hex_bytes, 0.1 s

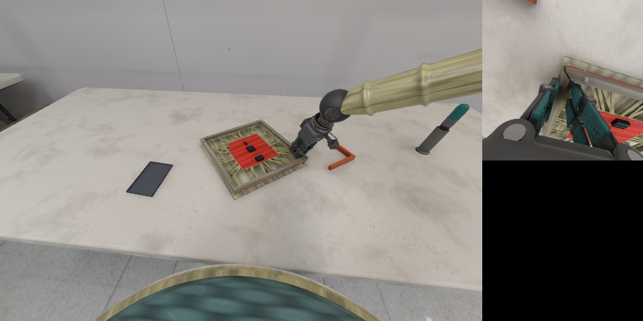R 220 452 519, -17 94 30, -87 0 -49, 24. Base. Head 6 44. Camera 1260, 0 70 71, 100 0 0

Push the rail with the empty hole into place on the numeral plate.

801804807800800800CEC800800800800800
